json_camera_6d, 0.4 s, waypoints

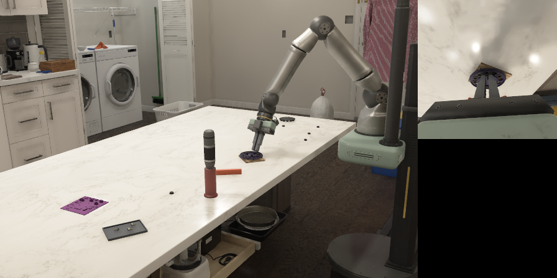R 200 39 1895, -29 95 -13, 77 15 -62, 6. Base. Camera 604, -3 -96 -28
{"arm": {"position": [0.200, 0.039, 1.895], "rotation": [0.567, 0.276, 0.776, 0.771, 0.152, -0.618], "gripper": 0.006}, "base": [0.000, 0.000, 0.000]}

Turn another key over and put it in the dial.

{"arm": {"position": [0.201, 0.045, 1.897], "rotation": [0.567, 0.276, 0.776, 0.771, 0.152, -0.618], "gripper": 0.008}, "base": [0.000, 0.000, 0.000]}
